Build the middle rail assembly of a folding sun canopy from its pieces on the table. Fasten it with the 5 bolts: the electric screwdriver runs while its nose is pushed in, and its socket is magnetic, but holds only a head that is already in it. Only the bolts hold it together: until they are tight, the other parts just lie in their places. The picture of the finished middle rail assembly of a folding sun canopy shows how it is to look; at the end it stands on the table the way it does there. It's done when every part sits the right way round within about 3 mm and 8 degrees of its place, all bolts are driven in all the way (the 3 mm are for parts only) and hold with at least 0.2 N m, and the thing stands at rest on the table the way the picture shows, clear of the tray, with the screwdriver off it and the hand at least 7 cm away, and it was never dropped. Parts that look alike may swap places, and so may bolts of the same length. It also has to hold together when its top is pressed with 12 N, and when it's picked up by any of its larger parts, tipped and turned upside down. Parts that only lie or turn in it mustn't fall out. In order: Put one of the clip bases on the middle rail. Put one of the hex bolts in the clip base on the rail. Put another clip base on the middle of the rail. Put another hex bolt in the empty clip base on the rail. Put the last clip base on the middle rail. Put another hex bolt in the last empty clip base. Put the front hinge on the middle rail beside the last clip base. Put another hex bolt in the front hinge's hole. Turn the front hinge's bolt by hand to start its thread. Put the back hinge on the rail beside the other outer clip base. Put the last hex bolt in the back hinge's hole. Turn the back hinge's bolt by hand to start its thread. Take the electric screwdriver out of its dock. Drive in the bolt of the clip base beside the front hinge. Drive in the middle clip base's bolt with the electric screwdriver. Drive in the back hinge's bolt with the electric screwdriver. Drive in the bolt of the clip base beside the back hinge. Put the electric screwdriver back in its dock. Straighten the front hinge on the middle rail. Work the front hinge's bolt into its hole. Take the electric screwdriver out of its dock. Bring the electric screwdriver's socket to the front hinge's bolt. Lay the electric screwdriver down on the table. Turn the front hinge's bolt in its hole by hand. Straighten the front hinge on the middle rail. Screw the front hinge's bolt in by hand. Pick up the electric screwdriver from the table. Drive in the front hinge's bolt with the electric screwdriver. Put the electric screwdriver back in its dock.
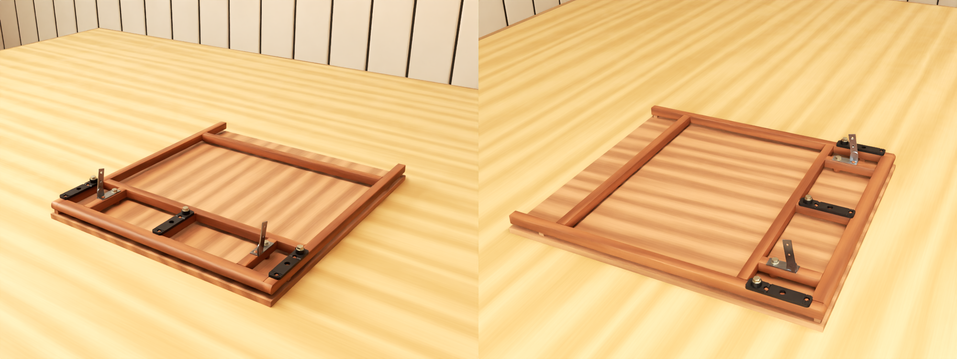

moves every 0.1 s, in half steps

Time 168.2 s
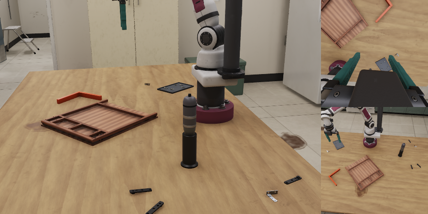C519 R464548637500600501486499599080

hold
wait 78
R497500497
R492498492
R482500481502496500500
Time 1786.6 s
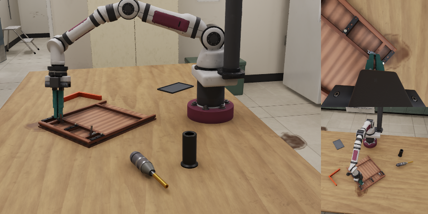C519 R409617564496597478400498508005

hold
R506528493500496498500
R504528493500496498500
hold
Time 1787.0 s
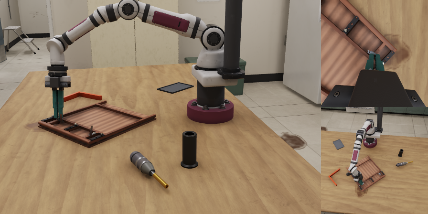C519 R409617564497597478400498506005

R504528493500496500500
hold
R504528493500496500500
hold
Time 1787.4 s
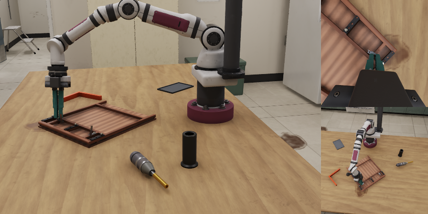C519 R409617564496597478400497505005

R504528493500494498500
hold
R504528493500496500500
R504528493500496500500
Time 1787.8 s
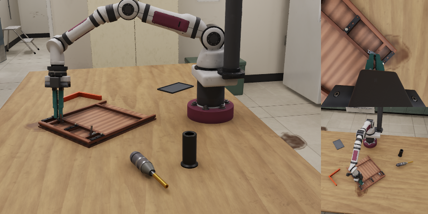C519 R409617564496597478400497503005

hold
R503526495500496500500
R503526495500496500500
R503526495500496500500
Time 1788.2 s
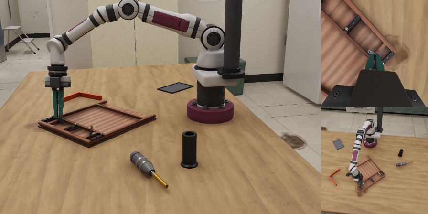C519 R409617564496597478400497502005

R503526495500496500500
R504526493500496500500
hold
R503528495500494498500
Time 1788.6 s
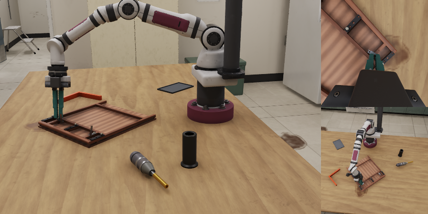C519 R409617564496597478400496500005

hold
R503528495500496500500
R503528495500496500500
R503528495500496500500
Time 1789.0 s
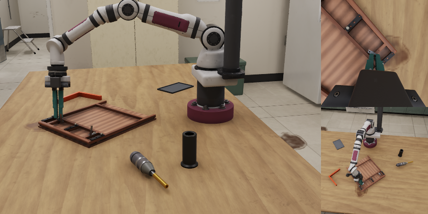C519 R409617564497597477400496498005

R503528495500496500500
R503528495502496500500
hold
R503528495500496500500
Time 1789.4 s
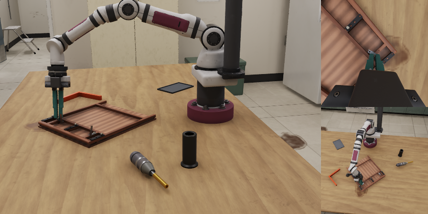C519 R409617564496597478400496497005

R503526497500494500500
hold
hold
R505526495502496500500
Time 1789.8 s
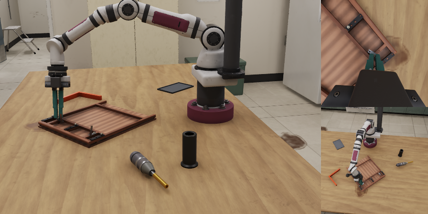C519 R409617564496597477400495495005

hold
R505526495500496498500
R505526495500496498500
hold
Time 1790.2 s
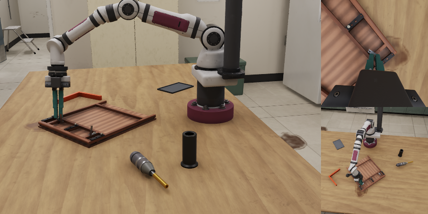C519 R409617564496597478400495494005

R505526495500496500500
R505526495500494500500
hold
R505526495500496498500
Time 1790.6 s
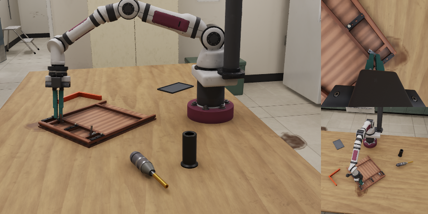C519 R409617564496597477400494492005

R505526495500496498500
R503528495
R503528495500496498500
hold
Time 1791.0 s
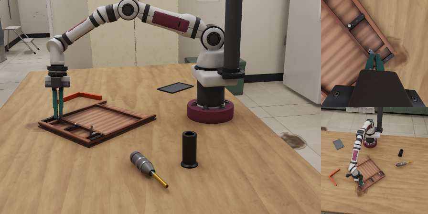C519 R409617564497597477401494491005

R505526495502494500500
hold
hold
R503526495500496498500
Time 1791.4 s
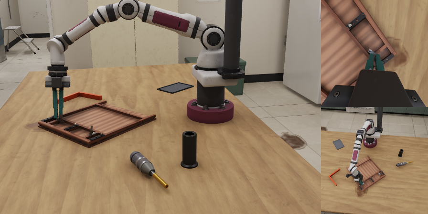C519 R409617564496597478401493489005

hold
R503526495500496500500
R503528495500496500500
hold
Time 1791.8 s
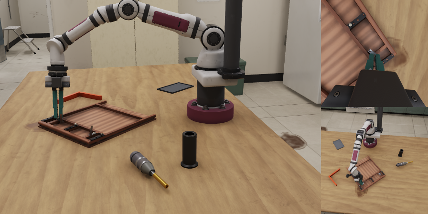C519 R409617564496597477401494488005

R503528495500496500500
hold
R503528495502496500500
hold
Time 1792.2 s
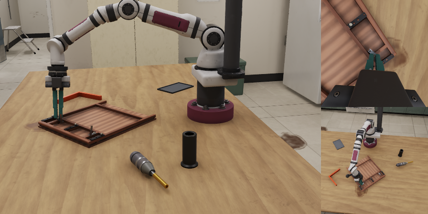C519 R409617564496597478401493486005

R503526495500494498500
hold
R503526495500496500500
hold
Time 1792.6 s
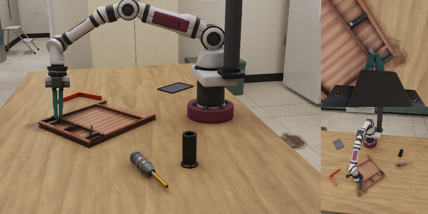C519 R409617564496597477401493485005

R503526495500496500500
hold
R503526495502496500500
R503526495502496500500
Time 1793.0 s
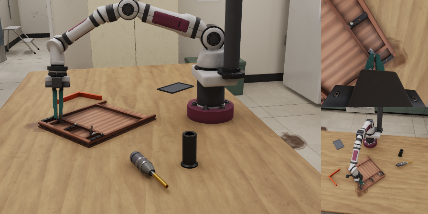C519 R409617564496597478402492483005

hold
R503526495500496498500
hold
R503526495500496500500
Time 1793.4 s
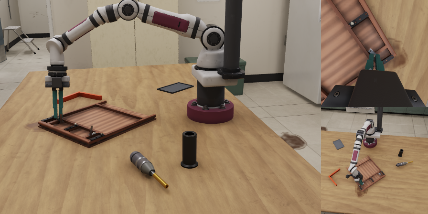C519 R409617564497597478402492482005

R503526495500494500500
hold
hold
R505526495502496500500
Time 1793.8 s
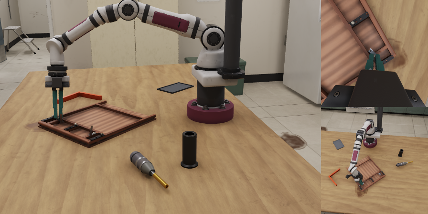C519 R409617564497597477402492480005

hold
R505528495500496500500
hold
R503528495500496498500
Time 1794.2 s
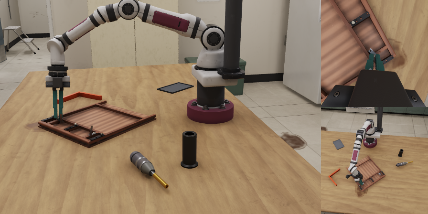C519 R409617564496597477403491479005

hold
hold
hold
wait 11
R505522497502498500509
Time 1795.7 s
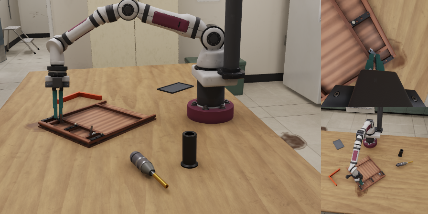C519 R409617564497597477403491478005

R504512499
R504508501501512496500
R504508501499538487500
R506508499499544487500
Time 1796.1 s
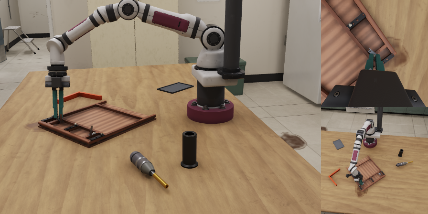C519 R409617565497597477400495494006

R504508499500526492500
hold
hold
hold
R504508499500500498490
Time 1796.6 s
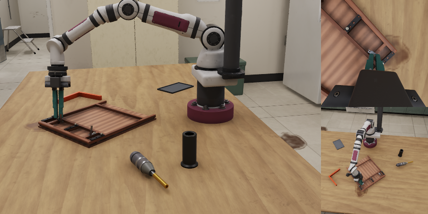C519 R409617565497597478400497501006

hold
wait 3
R504510499
R505514497
R505516497
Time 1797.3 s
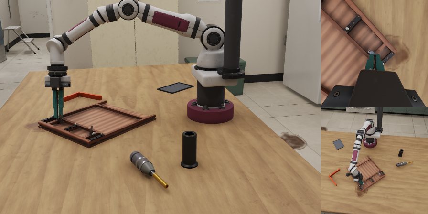C519 R409617565496597478400497501005

R505520495
R506524493
R506526493
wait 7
R506526493500498498500
hold
hold
R504526493500496500500
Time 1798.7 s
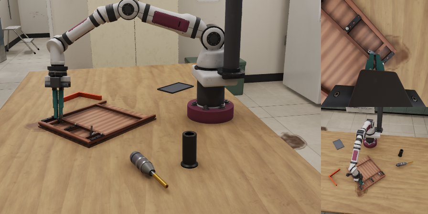C519 R409617565496597478400496501005

hold
R504526493500496498500
R503526495500496498500
R503526495500496500500
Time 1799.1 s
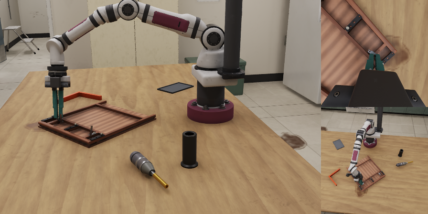C519 R409617565497597477400496499005

R503526495500496500500
hold
R504526493500496500500
hold
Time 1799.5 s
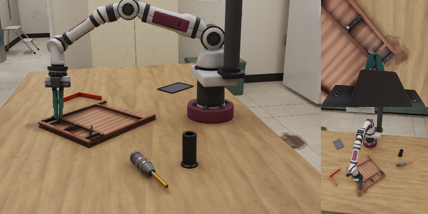C519 R409617565496597477400495497005

R504526493500496500500
R504526493500496498500
R504526493500496498500
R503526495500496500500
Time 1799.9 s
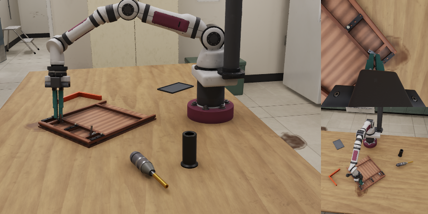C519 R409617564497597478400496496005

R503526495500496500500
hold
R503526495500496500500
hold
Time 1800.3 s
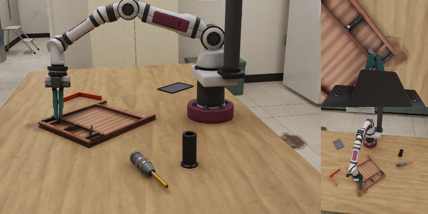C519 R409617565496597477400495494005

R504526493502496500500
R504526493502496498500
R504526493500496498500
R503526495500496500500
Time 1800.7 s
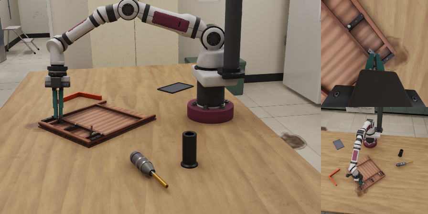C519 R409617564496597478400495493005

R503526495500496500500
hold
R503526495500496498500
R503526495500496500500
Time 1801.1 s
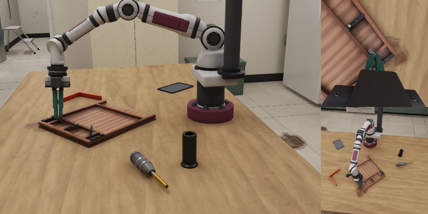C519 R409617564497597477401495492005

R503526495500496500500
R503526495502496500500
R503526495502494500500
hold
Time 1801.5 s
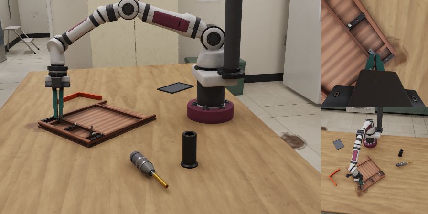C519 R409617564496597477401494489005

hold
R503526495500496498500
hold
R503526495500496500500
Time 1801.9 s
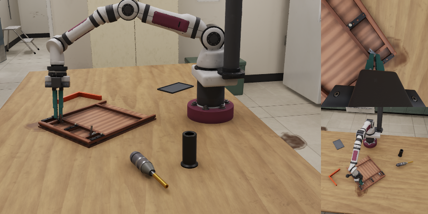C519 R409617564497597477401494488005

hold
R503526495502496500500
hold
R503524495500494500500
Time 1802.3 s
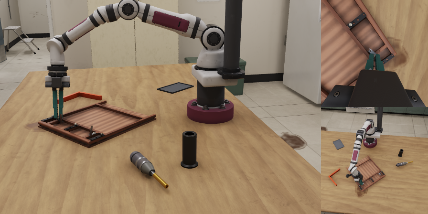C519 R409617564496597478401493487005

hold
R505526495
R505526495502496498500
hold
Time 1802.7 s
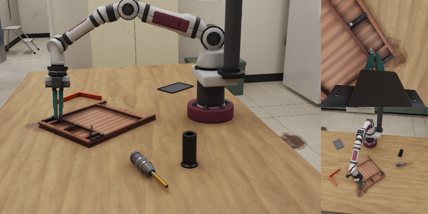C519 R409617564496597478401493485005

R503526495500496500500
R505526495500496500500
hold
R505526495502496498500
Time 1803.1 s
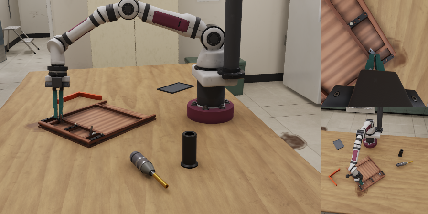C519 R409617564496597478402492484005

R503526495500494498500
hold
R503526495500496500500
hold
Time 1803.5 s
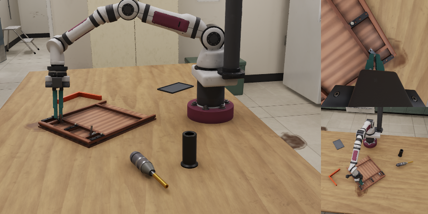C519 R409617564496597477402492482005

R503526495502496500500
hold
R503526495500496500500
hold
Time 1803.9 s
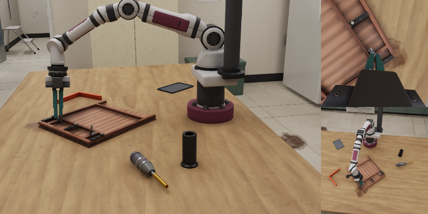C519 R409617564496597478402492481005

R503526495500494498500
hold
R503526495500496500500
hold
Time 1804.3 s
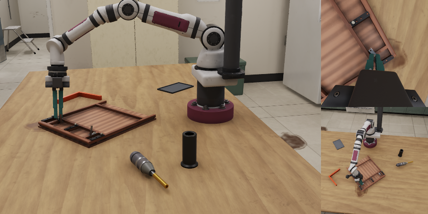C519 R409617564496597478403491479005

R503526495500496500500
hold
R503526495500496500500
R503526495500496500500
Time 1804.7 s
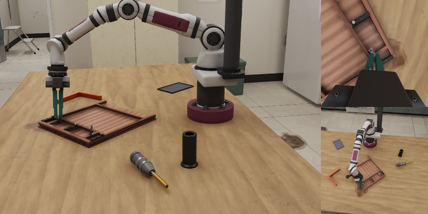C519 R409617564496597478403491478005

hold
R505526495500496498500
R505526495500494498500
hold
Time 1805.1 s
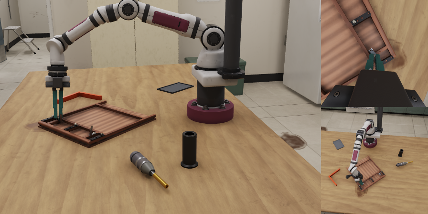C519 R409617564496597478403491476005

R505526495500496500500
R505526495500496500500
hold
R503526495500496498500
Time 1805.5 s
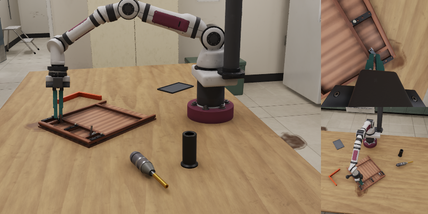C519 R409617564496597478404490475005

R503526495500496498500
hold
R503526495500496500500
hold
